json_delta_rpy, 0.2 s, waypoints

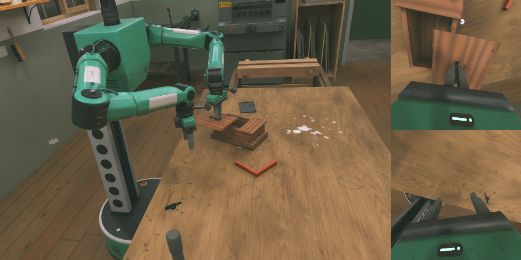R 433 -302 183, 0 0 -100, 48 -88 0, 73. L 508 2 149, 0 0 -100, -46 -89 0, 7. Base. Camera 738 -1306 801, -23 85 -48, 97 21 -10

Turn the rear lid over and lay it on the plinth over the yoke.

{"left": {"position": {"x": 7.1, "y": 8.4, "z": -0.8}, "grip": 0.00}, "base": {"forward": 0.0, "left": 0.1, "turn_left": 0.0}}
